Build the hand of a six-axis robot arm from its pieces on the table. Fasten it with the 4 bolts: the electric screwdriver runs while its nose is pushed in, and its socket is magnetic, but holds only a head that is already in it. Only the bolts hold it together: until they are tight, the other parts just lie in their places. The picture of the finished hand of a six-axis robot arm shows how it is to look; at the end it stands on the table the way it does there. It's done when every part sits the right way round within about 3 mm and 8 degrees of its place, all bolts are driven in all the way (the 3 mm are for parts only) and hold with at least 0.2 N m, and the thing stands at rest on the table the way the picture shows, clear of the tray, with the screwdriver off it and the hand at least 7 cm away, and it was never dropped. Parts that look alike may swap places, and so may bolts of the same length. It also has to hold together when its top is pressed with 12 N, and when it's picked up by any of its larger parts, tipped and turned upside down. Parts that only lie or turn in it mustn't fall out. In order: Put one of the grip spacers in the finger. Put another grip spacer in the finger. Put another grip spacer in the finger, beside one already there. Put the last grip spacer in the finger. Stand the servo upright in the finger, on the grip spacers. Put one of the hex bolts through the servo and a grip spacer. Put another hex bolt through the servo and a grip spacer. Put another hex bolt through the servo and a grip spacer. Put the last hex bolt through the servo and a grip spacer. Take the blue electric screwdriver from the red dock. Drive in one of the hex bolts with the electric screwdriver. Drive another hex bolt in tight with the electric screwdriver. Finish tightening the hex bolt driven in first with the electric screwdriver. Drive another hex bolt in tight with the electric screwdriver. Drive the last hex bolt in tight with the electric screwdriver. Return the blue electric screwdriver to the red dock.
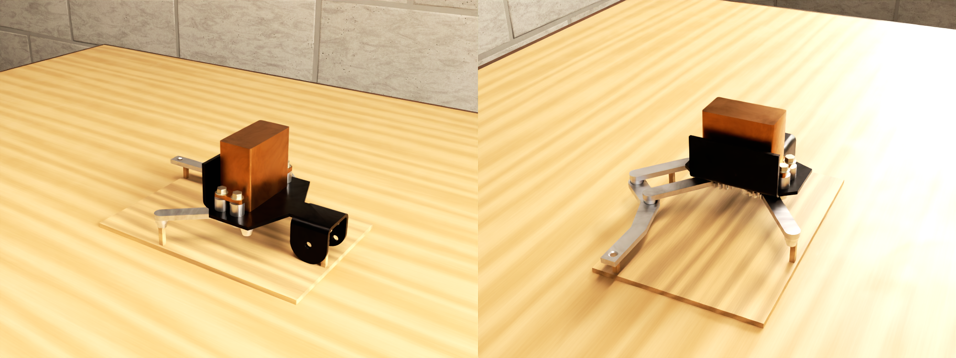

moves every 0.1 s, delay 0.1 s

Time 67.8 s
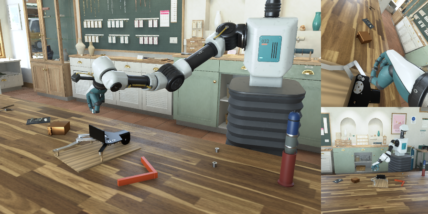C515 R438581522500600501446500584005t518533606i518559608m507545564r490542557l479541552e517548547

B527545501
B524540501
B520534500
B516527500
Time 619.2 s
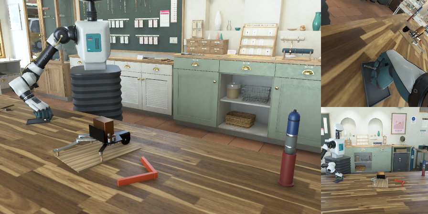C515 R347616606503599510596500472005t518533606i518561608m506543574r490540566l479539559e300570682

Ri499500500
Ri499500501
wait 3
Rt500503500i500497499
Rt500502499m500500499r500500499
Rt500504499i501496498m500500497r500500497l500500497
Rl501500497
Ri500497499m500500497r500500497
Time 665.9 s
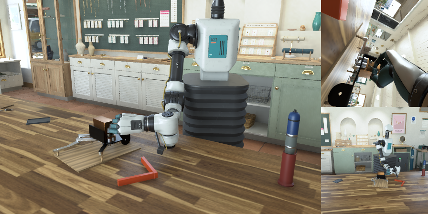C515 R455591508425521562434482427000t518540606i519555607m507545563r490543556l478542551e518581573

R503500502i501495497
Rt501504498
R503499502501500500500
R503499502
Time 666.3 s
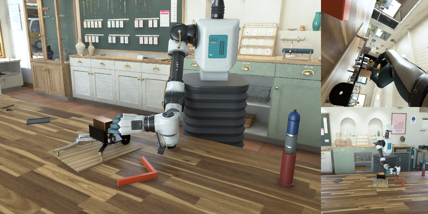C515 R455591508425521563434483427000t519540606i520555608m507545563r490543556l478542551e518581574

R503499503
R503498503
R503499503
Ri500494496
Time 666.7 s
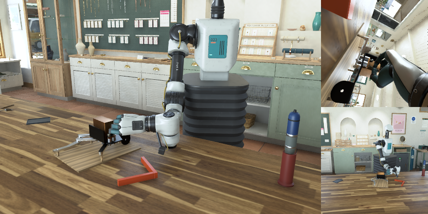C515 R456591509425520563434483427000t519540606i520555608m507545563r490543556l478542551e518581574

R501499501500500499500
R500498500502500498500
R500498499502500498500
R500498499502500498500i501494497
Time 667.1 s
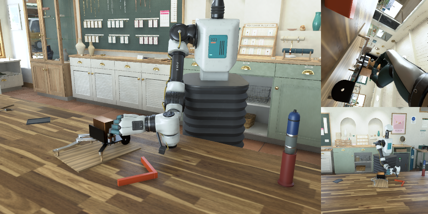C515 R456591509425521563434486426000t519540606i519555607m507545563r490543556l478542551e518581574

R500498499502500498500
R500498499502500498500
R500499500
hold
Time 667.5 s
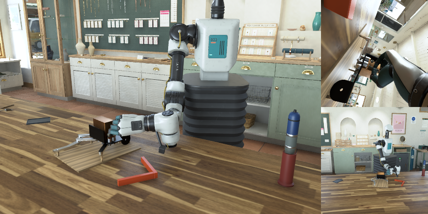C515 R456592508426521564433489426000t519540606i519554608m507545563r490543556l478542551e518581573

hold
hold
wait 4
R501498500500500499500
R500498500502500498500
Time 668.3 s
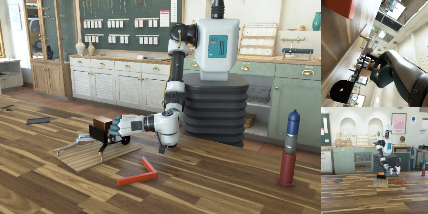C515 R456592508426521564433490426000t519540606i519554608m507545563r490543556l478542551e518581573

R499498500503500497500
R499499500503500497500
R500499500502500498500t500505498
R500499500
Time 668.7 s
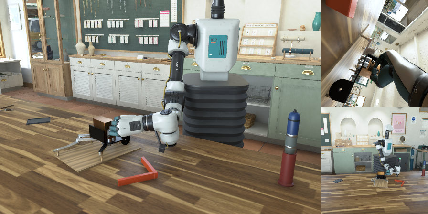C515 R455592508427522565433495426000t519540606i519554608m507545563r490543556l478542551e518580572

R500499500501500499500
hold
R500500501
hold
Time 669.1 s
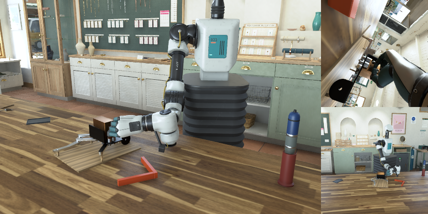C515 R455593508427522565433497426000t519540606i519554608m507545563r490543556l478542551e518580572

R500499500
Rt500505497i501495497
hold
Rt500505497i501496498
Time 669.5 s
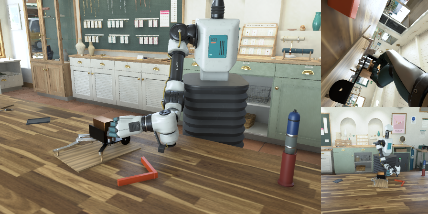C515 R454593507427522565433497426000t518541606i519552607m507545563r490543556l478542551e517580572

hold
hold
Rt500503498i500498499
Rm500499502r500499501l501499501
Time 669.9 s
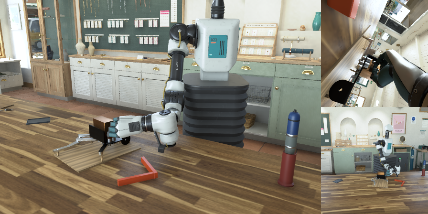C515 R454593507427522565433497426000t518541606i520552607m507545563r490543556l478542551e517580572

Rr500499502l501499502
Rm500499503
Rr500499502
hold
R502498502
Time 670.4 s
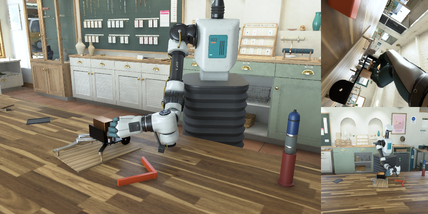C515 R454593507427522565433497426000t518541606i519552607m507544566r490542558l479541553e517580572

R503498502
R504498501
R504498499t500504498
R503498497i501496498m500500499r500501499
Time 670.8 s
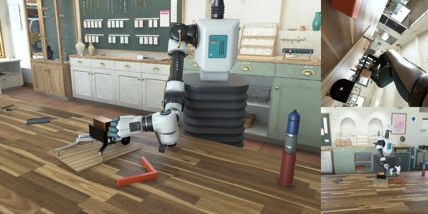C515 R455593508427522565433497426000t518541606i519552607m507544566r490541559l479541553e518580572

R501498496t501505497m500500498r500501498l500500499
R499498497t501506497i501495497m500501498l500501498
R498498498m500501498r500501498
R498498498
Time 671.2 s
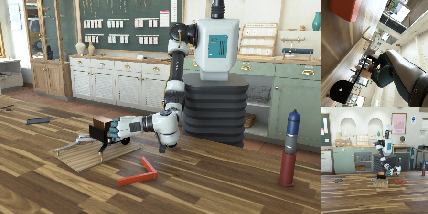C515 R455593507427522565433497426000t517541607i519552608m507545564r490542557l479542552e518579571

R498498500
R498498502
R499499505i501495498l500500499
R499498504m500500499
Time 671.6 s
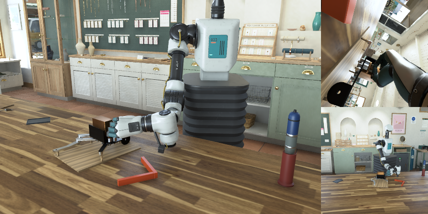C515 R454593506427522565433497426000t518543605i519551606m507545563r490543556l479542551e517579571

R501498504t500504498
R503499504
hold
R503500502
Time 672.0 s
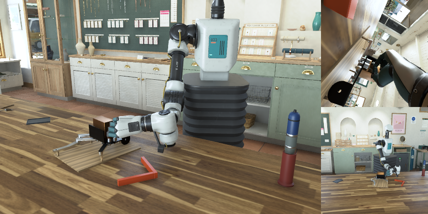C515 R454593507427522565433497426000t517544604i520551607m507545563r490543556l478542550e517580572

R502499501
R501499501
Rt501501500i500497498m500500501l500500501
Rt501502500m500499502r500499501l501499502
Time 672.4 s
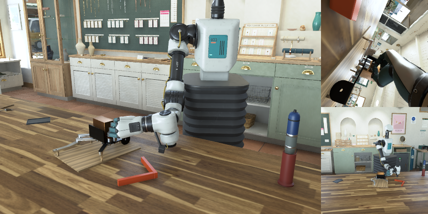C515 R455593507427522565433497426000t517544604i520551607m507545563r490543556l478542550e517580571

Rt501502500l501499502
Rr500499501
Rt501504499i501496498
Rt501504498m499500499r500501500
